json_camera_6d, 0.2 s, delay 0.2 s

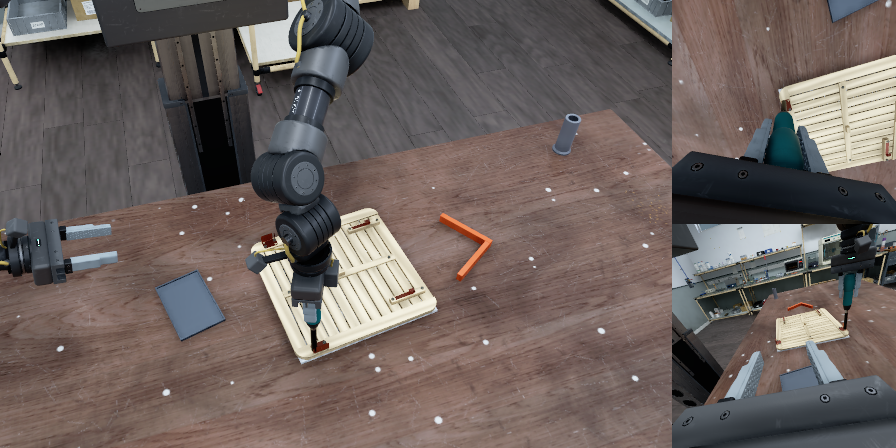R -406 35 1029, 89 -13 43, 40 68 -62, 59. L -42 140 998, -1 67 74, 9 -74 67, 34. Base. Camera 1007, 1 -67 -74
{"right": {"position": [-0.406, 0.035, 1.029], "rotation": [0.212, -0.724, -0.656, 0.399, 0.677, -0.618], "gripper": 0.059}, "left": {"position": [-0.042, 0.140, 0.998], "rotation": [-0.996, -0.072, 0.055, 0.090, -0.737, 0.670], "gripper": 0.034}, "base": [0.000, 0.000, 0.000]}

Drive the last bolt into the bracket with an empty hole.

{"right": {"position": [-0.406, 0.036, 1.029], "rotation": [0.211, -0.724, -0.657, 0.400, 0.677, -0.618], "gripper": 0.059}, "left": {"position": [-0.042, 0.143, 1.001], "rotation": [-0.996, -0.074, 0.053, 0.090, -0.736, 0.671], "gripper": 0.000}, "base": [0.000, 0.000, 0.000]}
